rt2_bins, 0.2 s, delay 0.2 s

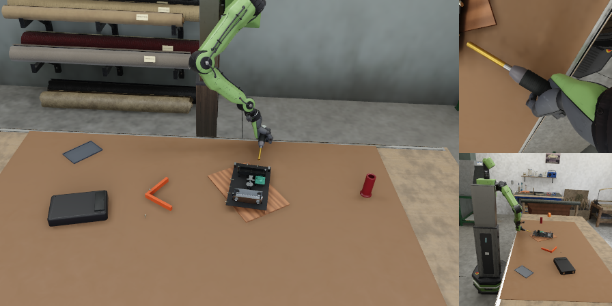R 216 -373 810, 93 -21 -31, -27 19 -94, 0, tips 35 63 103, 20 37 69, 5 37 68, -9 34 61. Base. Camera -70 -2013 1953, 4 80 -60, 100 -1 4

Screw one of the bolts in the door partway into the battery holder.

0 127 124 127 128 126 128 255 128 128 128 128 128 128 128 128 128 128 128 128 128 128 128
